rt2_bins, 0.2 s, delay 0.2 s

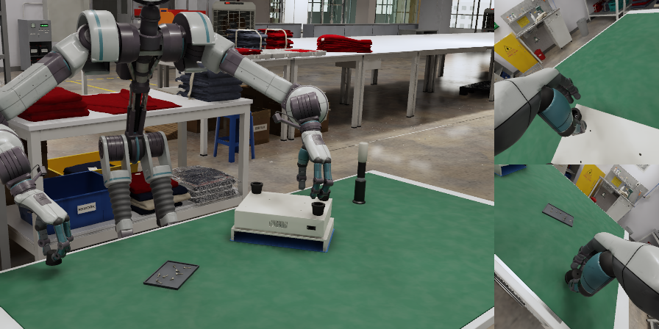R 741 -508 58, 1 1 -100, 87 50 1, 24, tips 21 33 153, 34 78 155, 8 79 154. L 877 209 182, -4 -11 -99, -100 -1 4, 56, tips 21 -20 153, 34 -96 155, 9 -96 155. Base. Camera 2296 -789 715, -84 47 -26, 48 88 3

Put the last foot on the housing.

0 125 148 138 148 116 133 235 128 128 128 128 128 128 128 128 128 116 104 130 101 138 130 135 128 128 128 128 128 128 128 128 128 128 128 128
